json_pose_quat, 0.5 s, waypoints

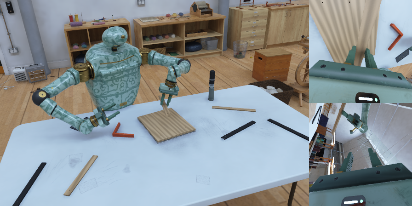R 447 -199 183, 38 82 43, -81 7 58, 46. L 534 89 149, -11 -29 -95, -46 -83 31, 27. Base. Camera 1679 -773 893, -73 50 -46, 59 81 -5
{"right": {"position": [0.447, -0.199, 0.183], "rotation": [0.514, -0.115, 0.522, 0.671], "gripper": 0.046}, "left": {"position": [0.534, 0.089, 0.149], "rotation": [0.156, 0.957, -0.242, -0.018], "gripper": 0.027}, "base": [0.000, 0.000, 0.000]}

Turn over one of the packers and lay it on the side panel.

{"right": {"rotation": [0.514, -0.116, 0.523, 0.670]}, "left": {"position": [0.559, 0.158, 0.117], "rotation": [-0.003, 0.996, -0.094, 0.003], "gripper": 0.000}}
